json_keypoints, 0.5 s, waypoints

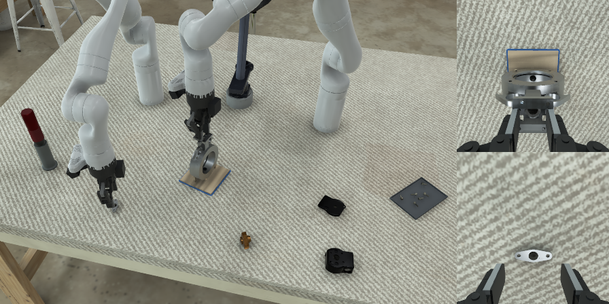R 581 -248 63, 1 0 -100, -96 -29 -1, 57. L 399 -24 197, 0 0 -100, -96 28 0, 27. Camera 1250 253 989, -69 -16 -70, -23 97 0
{"right": {"points": [580.1, -248.0, 182.7, 617.5, -236.7, 62.9, 544.0, -259.2, 62.5]}, "left": {"points": [399.2, -24.2, 316.9, 376.7, -17.0, 196.8, 422.2, -30.4, 196.9]}}

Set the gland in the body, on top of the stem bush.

{"right": {"points": [580.0, -248.1, 169.9, 617.4, -236.8, 50.2, 543.9, -259.3, 49.7]}, "left": {"points": [398.8, -24.5, 316.4, 376.7, -17.3, 196.3, 421.8, -30.6, 196.4]}}
